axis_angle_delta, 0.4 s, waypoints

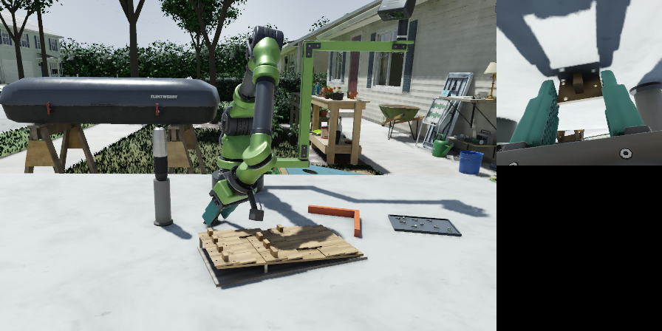R 306 -51 25, -46 -45 -76, 70 -71 0, 43. Camera 1157 4 359, -97 2 -24, 2 100 1

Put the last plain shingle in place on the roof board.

position: 0.0 0.5 2.5; rotation: 0.63 -0.59 0.50 3.4; gripper: 4.1
